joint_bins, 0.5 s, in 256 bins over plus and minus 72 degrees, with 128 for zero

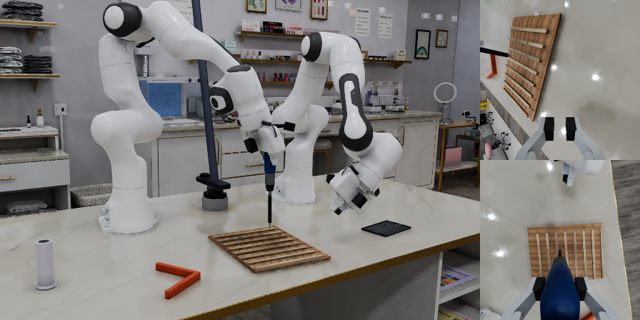R joints 20 -13 17 149 33 31 -69, 432 -67 261, 9 35 -93, 98 -19 2, 34. L joints 3 21 13 133 54 47 -24, 500 149 95, -24 -62 -75, -20 79 -58, 14. Camera 1574 -923 509, -82 54 -17, 55 84 1

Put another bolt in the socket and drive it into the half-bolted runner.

128 131 131 132 129 120 140 1 125 123 129 138 108 109 65 44
